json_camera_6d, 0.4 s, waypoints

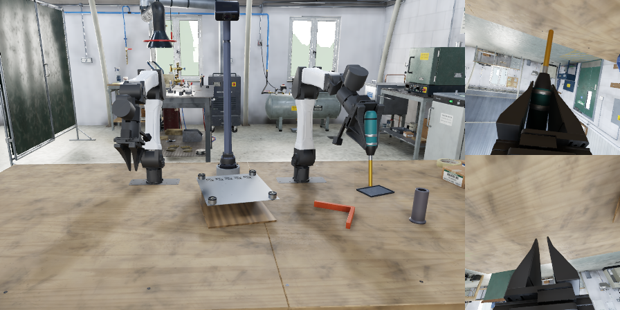R -328 42 1189, -2 99 -10, 100 1 -5, 18. L 385 -27 1012, 21 69 -69, 97 -7 23, 33. Camera 502, 0 -96 -27
{"right": {"position": [-0.328, 0.042, 1.189], "rotation": [0.045, 0.102, 0.994, 0.999, 0.014, -0.047], "gripper": 0.018}, "left": {"position": [0.385, -0.027, 1.012], "rotation": [-0.112, 0.718, 0.687, 0.970, -0.069, 0.231], "gripper": 0.033}}

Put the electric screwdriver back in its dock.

{"right": {"position": [-0.328, 0.042, 1.189], "rotation": [0.043, 0.102, 0.994, 0.999, 0.013, -0.044], "gripper": 0.018}, "left": {"position": [0.541, -0.033, 1.043], "rotation": [-0.322, 0.644, 0.694, 0.831, -0.159, 0.533], "gripper": 0.023}}
